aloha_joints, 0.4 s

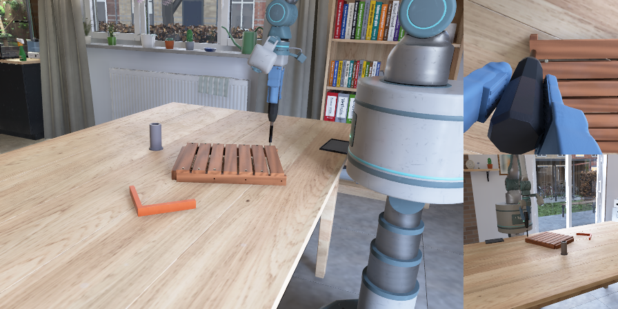R joints 3 29 134 2 15 -12, 419 -22 193, 4 1 -100, -10 100 1, 29. Torso joints 285. Base. Camera 65 1122 405, 37 -87 -32, -92 -40 3
[0.061, 0.502, 2.340, 0.038, 0.265, -0.207, 0.32, 0.285, 0.000, 0.000, 0.000]

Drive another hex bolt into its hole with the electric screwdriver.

[0.061, 0.502, 2.339, 0.039, 0.267, -0.207, 0.00, 0.285, 0.000, 0.000, 0.000]
